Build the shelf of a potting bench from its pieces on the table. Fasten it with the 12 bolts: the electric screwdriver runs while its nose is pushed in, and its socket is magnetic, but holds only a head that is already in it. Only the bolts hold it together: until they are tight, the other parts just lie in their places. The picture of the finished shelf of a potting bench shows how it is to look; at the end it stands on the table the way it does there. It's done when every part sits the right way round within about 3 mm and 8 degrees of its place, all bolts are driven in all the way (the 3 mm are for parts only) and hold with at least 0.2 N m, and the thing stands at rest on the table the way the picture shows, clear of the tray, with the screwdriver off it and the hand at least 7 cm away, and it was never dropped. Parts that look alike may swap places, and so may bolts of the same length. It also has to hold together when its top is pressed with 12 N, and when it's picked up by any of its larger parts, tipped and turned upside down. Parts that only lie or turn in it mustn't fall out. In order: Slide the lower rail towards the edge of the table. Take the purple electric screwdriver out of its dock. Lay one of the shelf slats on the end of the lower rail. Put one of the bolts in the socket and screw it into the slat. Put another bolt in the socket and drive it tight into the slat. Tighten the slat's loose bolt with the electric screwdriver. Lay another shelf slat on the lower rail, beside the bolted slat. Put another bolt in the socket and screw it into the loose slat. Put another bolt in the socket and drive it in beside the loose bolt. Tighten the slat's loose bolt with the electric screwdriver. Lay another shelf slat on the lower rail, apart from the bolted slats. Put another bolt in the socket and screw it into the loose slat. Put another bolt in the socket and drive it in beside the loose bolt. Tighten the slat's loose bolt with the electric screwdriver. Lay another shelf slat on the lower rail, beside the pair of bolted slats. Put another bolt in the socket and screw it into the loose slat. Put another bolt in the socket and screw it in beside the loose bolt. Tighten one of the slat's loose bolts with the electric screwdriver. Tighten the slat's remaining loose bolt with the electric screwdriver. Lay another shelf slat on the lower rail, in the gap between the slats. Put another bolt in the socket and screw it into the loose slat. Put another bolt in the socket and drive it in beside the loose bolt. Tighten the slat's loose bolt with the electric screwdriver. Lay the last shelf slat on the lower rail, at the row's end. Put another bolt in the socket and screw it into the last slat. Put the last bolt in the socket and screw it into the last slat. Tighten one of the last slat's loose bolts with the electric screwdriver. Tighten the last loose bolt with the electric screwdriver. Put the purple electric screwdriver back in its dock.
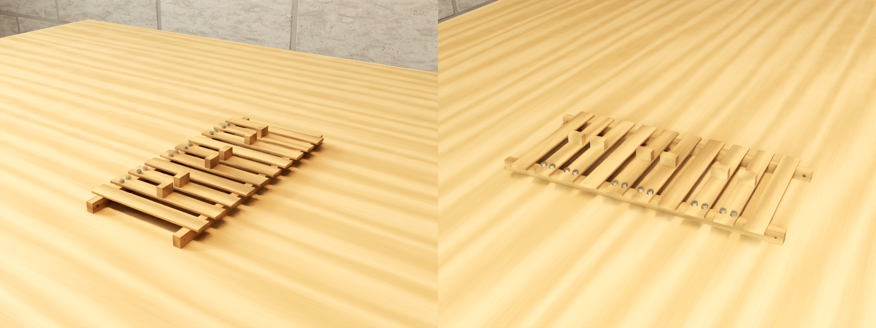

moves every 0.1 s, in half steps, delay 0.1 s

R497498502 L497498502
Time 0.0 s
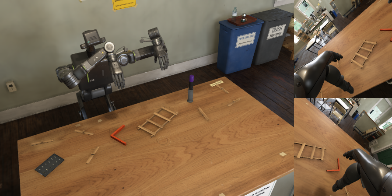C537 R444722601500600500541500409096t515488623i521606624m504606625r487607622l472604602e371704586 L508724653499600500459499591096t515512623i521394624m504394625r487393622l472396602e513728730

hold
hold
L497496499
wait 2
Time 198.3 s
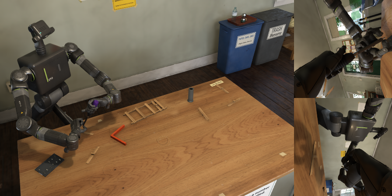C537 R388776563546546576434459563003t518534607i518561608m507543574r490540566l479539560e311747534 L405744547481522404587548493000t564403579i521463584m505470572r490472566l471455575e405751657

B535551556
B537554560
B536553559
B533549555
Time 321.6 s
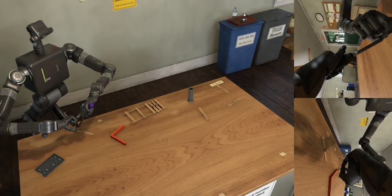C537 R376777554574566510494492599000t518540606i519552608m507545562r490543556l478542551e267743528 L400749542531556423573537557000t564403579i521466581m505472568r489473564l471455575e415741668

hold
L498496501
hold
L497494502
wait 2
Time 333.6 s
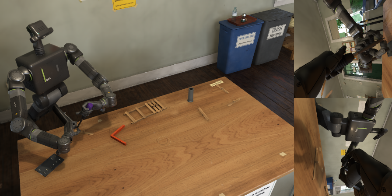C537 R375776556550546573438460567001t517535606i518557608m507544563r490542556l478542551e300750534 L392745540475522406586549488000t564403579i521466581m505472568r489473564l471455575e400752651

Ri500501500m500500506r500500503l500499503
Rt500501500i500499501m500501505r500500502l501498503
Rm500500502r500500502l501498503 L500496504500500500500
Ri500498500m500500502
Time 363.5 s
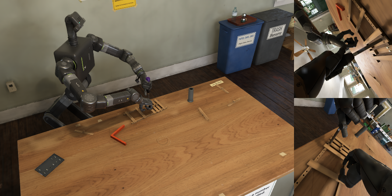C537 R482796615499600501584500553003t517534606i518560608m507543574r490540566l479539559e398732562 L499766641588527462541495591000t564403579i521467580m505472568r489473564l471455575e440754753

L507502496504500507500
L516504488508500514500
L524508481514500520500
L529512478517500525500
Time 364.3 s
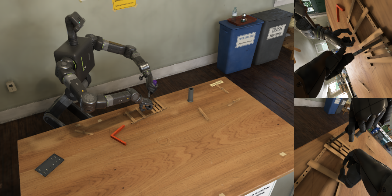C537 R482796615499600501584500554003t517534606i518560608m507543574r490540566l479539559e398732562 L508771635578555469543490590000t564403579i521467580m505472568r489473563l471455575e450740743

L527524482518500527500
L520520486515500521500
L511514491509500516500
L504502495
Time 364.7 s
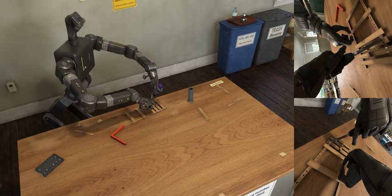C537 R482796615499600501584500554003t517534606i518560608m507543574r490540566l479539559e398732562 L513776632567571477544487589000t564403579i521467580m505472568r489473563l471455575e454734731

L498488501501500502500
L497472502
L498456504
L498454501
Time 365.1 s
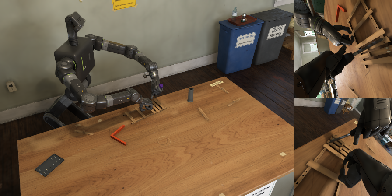C537 R482796615499600501584500554003t517534606i518560608m507543574r490540566l479539559e397732562 L513774632565572478545487588000t564403579i521467580m505472568r489473563l471455575e454732728

L500462500
L500474500
hold
hold
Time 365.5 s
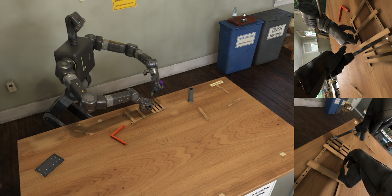C537 R482796615499600501584500553003t517534606i518560608m507543574r490540566l479539559e397732562 L513768632566572478545487589000t564403579i521467580m505472568r489473563l471455575e455729729

hold
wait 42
B498502500
B492509500
B485517500
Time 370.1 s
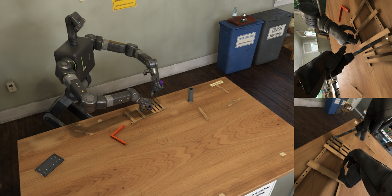C537 R482796616499600501584500554003t517534606i518560608m507543574r490540566l479539559e397732562 L513768632566572478545487589000t564403579i521467580m505472568r489473563l471455575e455729729

L496492509 B484519500
B489512500
B493500495
B490487484
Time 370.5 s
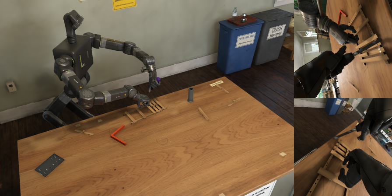C537 R477795625500600500584500554003t517534606i518560608m507543574r490540566l479539559e394732570 L509767641566571477544487589000t564403579i521467580m505472568r489473563l471455575e451729737

B482475469
B473466456
B465459447
B460455441
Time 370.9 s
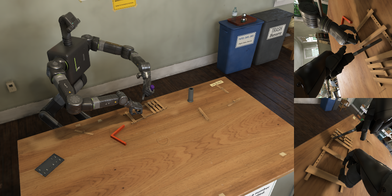C537 R461797602499600501589501545003t517534606i518560608m507543574r490540566l479539559e375732560 L493769615563572471553487584000t564403579i521467580m505472568r489473563l471455575e446729721

B458452438
B458452437
B461455441
B466461448
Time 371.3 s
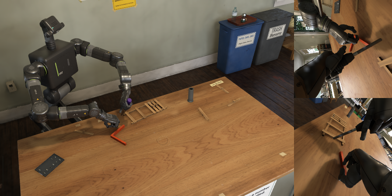C537 R421796570500600501596500528003t517534606i518560608m507543574r490540566l479539559e331732544 L455768577557572460567487573000t564403579i521467580m505472568r489473563l471455575e428729691

B473468458
B481478470
B490488484
hold
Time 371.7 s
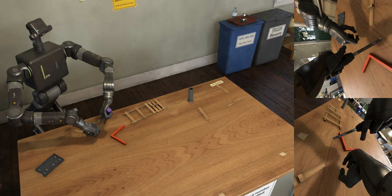C537 R394796554500600501598500517003t517534606i518560608m507543574r490540566l479539559e298732538 L429768557553572454575486565000t564403579i521467580m505472568r489473563l471455575e413729671

hold
hold
hold
hold
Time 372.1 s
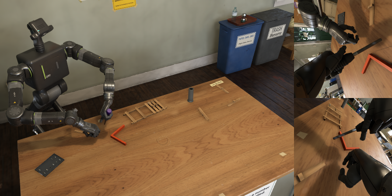C537 R395796554499600501598500517003t517534606i518560608m507543574r490540566l479539559e296732537 L430769557552572454575487565000t564403579i521467580m505472568r489473563l471455575e412729669

hold
hold
hold
hold
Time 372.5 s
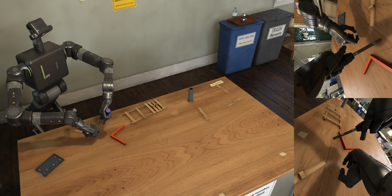C537 R394796554500600501599500517003t517534606i518560608m507543574r490540566l479539559e295732537 L429768557552572454575487565000t564403579i521467580m505472568r489473563l471455575e412729669

hold
hold
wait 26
R493498500500498500500 L494490501498500501500
R484500496500490500500 L483480498494500506500
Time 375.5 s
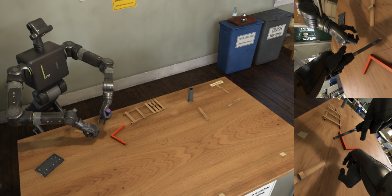C537 R394796554500600501599500517003t517534606i518560608m507543574r490540566l479539559e296732537 L429768557552572454575487565000t564403579i521467580m505472568r489473563l471455575e412729669

R465502488500482500500 L467462496485502511500
R446502478500472500500 L445446493475502517500
R430500471500464500500 L431432494468504521500
R425500470500458500500 L425424498466504522500
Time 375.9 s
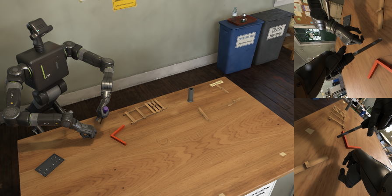C537 R388797551499600501596500528003t517534606i518560608m507543574r490540566l479539559e290732536 L423762555547570447576497565000t564403579i521467580m505472568r489473563l471455575e413730672

R422502469500458500500 L428424500466504522500
R424506468500458500500 L429428497466504522500
R422506465500458500500 L437438495471504522500
R423506464500458500500 L451450496477502516500
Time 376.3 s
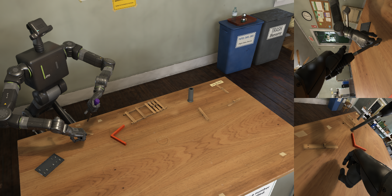C537 R373798545500600501585500553003t517534606i518560608m507543574r490540566l479539559e280732534 L408748553536562431576523561000t564403579i521467580m505472568r489473563l471455575e414734677

R424504465500458500500 L470466496485502511500
R424506468500456500500e474494499
R423506471500458500500
R423504471500458500500 L500498504
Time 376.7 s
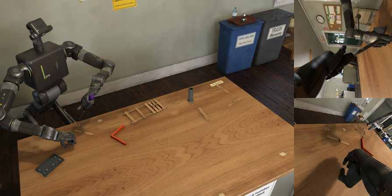C537 R359799537500600501566499575003t517534606i518560608m507543574r490540566l479539559e272733534 L401741552530556423575536556000t564403579i521467580m505472568r489473563l471455575e413737677

R425502470500458500500
R429500469498458501500
R438498473499464503500
R455498482501472502500
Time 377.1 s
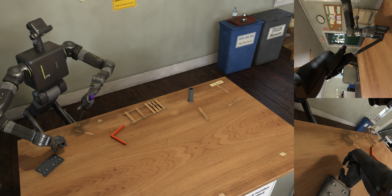C537 R344800531500600501542499591003t517534606i518560608m507543574r490540566l479539559e268731534 L401741552530556423575536556000t564403579i521467580m505472568r489473563l471455575e413737677

R472498491500482500500
hold
hold
hold
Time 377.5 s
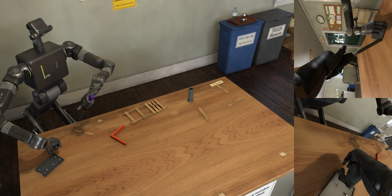C537 R337800528500600501529499596003t517534606i518560608m507543574r490540566l479539559e267731534 L401741552530556423575536556000t564403579i521467580m505472568r489473563l471455575e413737677

hold
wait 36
R504498495
R512498481500498500500
R521498469500496500500
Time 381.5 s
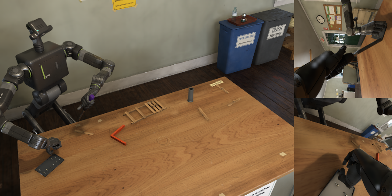C537 R338800528500600501529499596003t517534606i518560608m507543574r490540566l479539559e267731534 L401741552530556423575536556000t564403579i521467580m505472568r489473563l471455575e413737677

R527500466
R520500475498498501500
R510498490498498501500
hold
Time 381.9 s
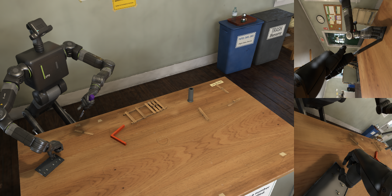C537 R342801522500600501527499596003t517534606i518560608m507543574r490540566l479539559e276733534 L401741552530557423575536556000t564403579i521467580m505472568r489473563l471455575e413737677

R499496503
hold
hold
hold
hold
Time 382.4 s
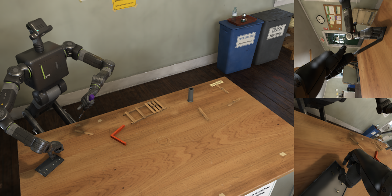C537 R343801521500600501527499596003t517534606i518560608m507543574r490540566l479539559e276733534 L401741552530556423575536556000t564403579i521467580m505472568r489473563l471455575e413737677

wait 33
R492502498e499494498
R484506493
R476508486
R473510486
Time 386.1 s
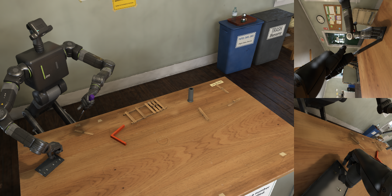C537 R341802520500600501527499596003t517534606i518560608m507543574r490540566l479539559e276732534 L401741552530556423575536556000t564403579i521467580m505472568r489473563l471455575e413737677

R474512487
R481514490
R489514497
R496514500
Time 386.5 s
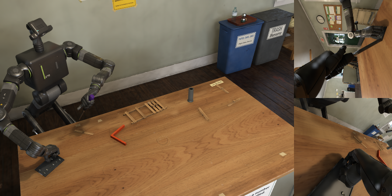C537 R336805517500600501527499596003t517534606i518560608m507543574r490540566l479539559e274733534 L401741552530556423575536556000t564403579i521467580m505472568r489473563l471455575e413737677

R501508502
hold
hold
hold
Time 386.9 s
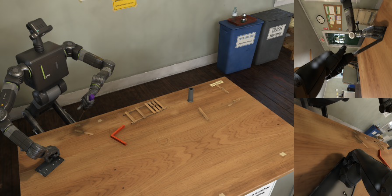C537 R336806517500600501527499596003t517534606i518560607m507543574r490540566l479539559e275734535 L401741552530556423575536556000t564403579i521467580m505472568r489473563l471455575e413737677

Rt500504500i500496501
hold
Rt500504500i500495500
Ri500495500
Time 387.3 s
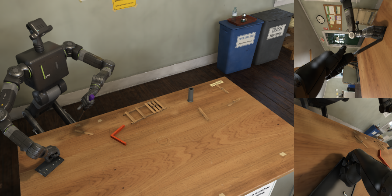C537 R336806517500600501527499596000t517537606i518557608m507543574r490540566l479539559e275734535 L401741552530556423575536556000t564403579i521467580m505472568r489473563l471455575e413737677

Rt500502500i500495500
Ri500496500
Rt500503500i500498500
Rt500501499
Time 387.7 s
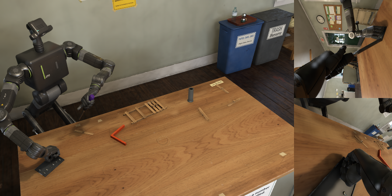C537 R336806517500600501527499596000t517539607i519552608m507543574r490540566l479539559e275734535 L401741552530556423575536556000t564403579i521467580m505472568r489473563l471455575e413737677

Rt501507495i501493495m500501498r500500498l500501498
Rt502513491i503487491m500500497r500500497l501500497
Rt502515490i503485489m500500497l501500497
Rm500500497r500500497l501501497
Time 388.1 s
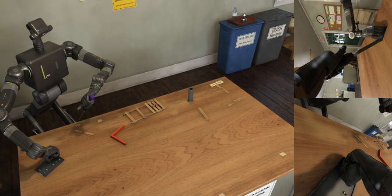C537 R336806517500600501527499596000t518540606i519552607m507543572r490540564l479539557e275734535 L401741552530556423575536556000t564403579i521467580m505472568r489473563l471455575e413737677

R497496502m500500497r500500497l501500498
R497490502m500500497l500500498
R498480501m500500497r500500497l500500498
R501472502m500500497l500500498
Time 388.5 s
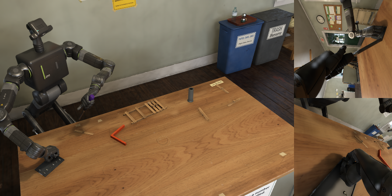C537 R336806517500600501527499596000t518540606i520552607m507543568r490540561l479539555e275734534 L401741552530557423575536556000t564403579i521467580m505472568r489473563l471455575e413737677

R502470503m500500497r500501497l500501498
R500474504m500500497l500501498
R500478504r500501498
Ri503485489m500501498r500501498l500501499
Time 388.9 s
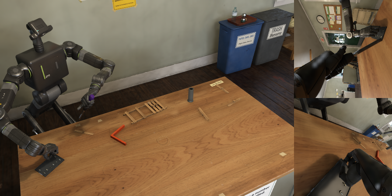C537 R336801517500600501527500596000t518540606i520552607m507543564r490541558l479540552e273732534 L401741552530556423575536556000t564403579i521467580m505472568r489473563l471455575e413737677

hold
Rm500501499r500501499l500501499
Rr500502499
hold
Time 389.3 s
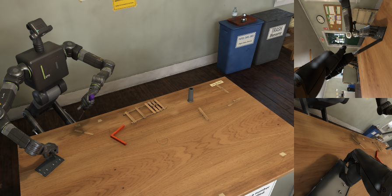C537 R336800517500600501527499596000t517540606i519552607m507545563r490543556l478542551e273731534 L401741552530556423575536556000t564403579i521467580m505472568r489473563l471455575e413737677

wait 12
Rt502515491
hold
R499486503
R499472503
R509462516499498491500
R521460536499494482500
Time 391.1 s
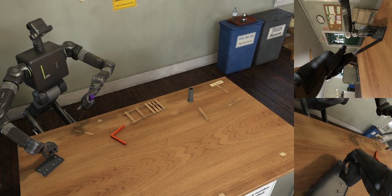C537 R336797517500600501527499596000t517540606i519552608m507545563r490543556l478542550e272730534 L401741552530556423575536556000t564403579i521467580m505472568r489473563l471455575e413737677

R532466555500492472500e468490500
R542470564500490468500
R545476569499490466500
R547480572499488463500
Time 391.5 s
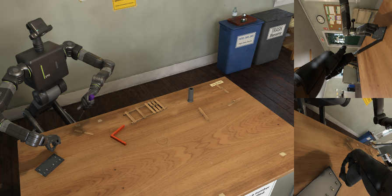C537 R344791527518598501520496598000t517540606i519552608m507545563r490543556l478542550e266728534 L401741552530556423575536556000t564403579i521467580m505472568r489473563l471455575e413737677

R546478571499490463500
R547474572499488463500
R547470572499488463500e489504502
R546470571499488463500
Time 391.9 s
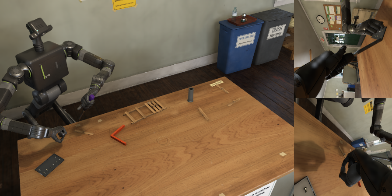C537 R354786541541591502511492599000t517540606i519552608m507545563r490543556l478542550e262730535 L401741552530557423575536556000t564403579i521467580m505472568r489473563l471455575e412737677

R546472568499490463500
R549472569499490463500
R548472567501490465500
R544472567500490468500
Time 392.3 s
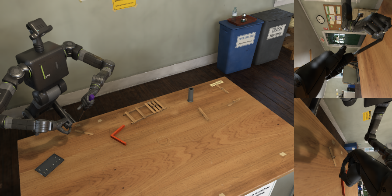C537 R364781554562578506502491600000t517540606i519552608m507545563r490543556l478542550e261732535 L401741552530556423575536556000t564403579i521467580m505472568r489473563l471455575e413737677

R535478556500490472500 L495502503
R526484541500494479500 L488512503498498501500
R513492522500496488500e505504501 L483520503497498499500
R504494511499498494500i504485488 L483520503497498499500
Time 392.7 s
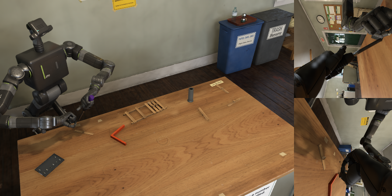C537 R372777564574567509495491600000t517540606i519552608m507545563r490543556l478542550e263736536 L400743552531556423574537556000t564403579i521467580m505472568r489473563l471455575e412738677

L488512503
hold
hold
hold
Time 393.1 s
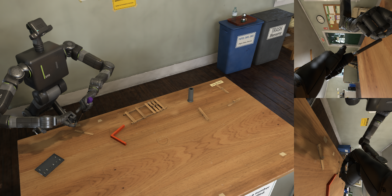C537 R372777564575566509495492600000t517540606i519552608m507545563r490543556l478542550e263736536 L398745552532555423574537556000t564403579i521467580m505472568r489473563l471455575e411741677

hold
hold
hold
hold
hold
Ri504484488
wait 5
Rt503515491
hold
hold
hold
L497500506
L493504508
L492506509
L492506509
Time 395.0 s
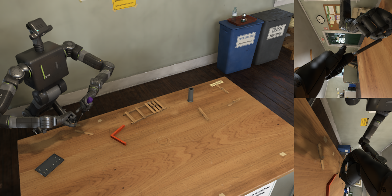C537 R372777564575566509495492600000t517540606i519552608m507545563r490543556l478542550e263736536 L398746552531555423574537556000t564403579i521467580m505472568r489473563l471455575e411741678

L492504507
Ri504484487
L497498502
hold
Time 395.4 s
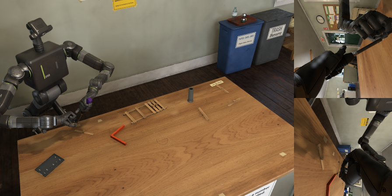C537 R372777564575566509495492600000t517540606i519552608m507545563r490543556l478542550e263736536 L396748553532555423574537556000t564403579i521467580m505472568r489473563l471455575e411743679

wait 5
L498496504
Rt503515492 L496498505
hold
hold
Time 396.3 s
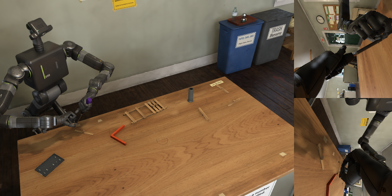C537 R372777564575566509495492600000t518540606i519552608m507545563r490543556l478542550e263736536 L396748553532555423574537556000t564403579i521467580m505472568r489473563l471455575e410743678

hold
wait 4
L499498505
hold
L497496502
